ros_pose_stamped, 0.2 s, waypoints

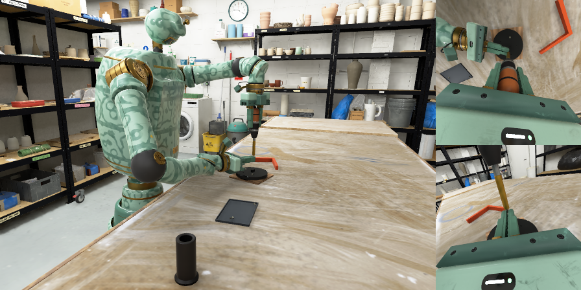R 471 -5 78, 74 67 -4, 67 -74 0, 2. L 478 3 216, 0 0 -100, 71 71 0, 32. Base. Camera 535 -1092 385, -18 96 -23, 98 18 0
right_pose: {position: {x: 0.4708, y: -0.0053, z: 0.0779}, orientation: {x: -0.674, y: -0.261, z: -0.645, w: 0.249}}
right_gripper: {position: 0.0019}
left_pose: {position: {x: 0.4777, y: 0.0028, z: 0.2163}, orientation: {x: -0.383, y: -0.924, z: -0.001, w: 0.000}}
left_gripper: {position: 0.0317}
base: {forward: 0.0000, left: 0.0000, turn_left: 0.000}

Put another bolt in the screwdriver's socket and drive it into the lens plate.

right_pose: {position: {x: 0.4705, y: -0.0049, z: 0.0797}, orientation: {x: -0.672, y: -0.259, z: -0.646, w: 0.252}}
right_gripper: {position: 0.0000}
left_pose: {position: {x: 0.4773, y: 0.0026, z: 0.2188}, orientation: {x: -0.383, y: -0.924, z: 0.002, w: 0.000}}
left_gripper: {position: 0.0219}
base: {forward: 0.0000, left: 0.0003, turn_left: 0.001}
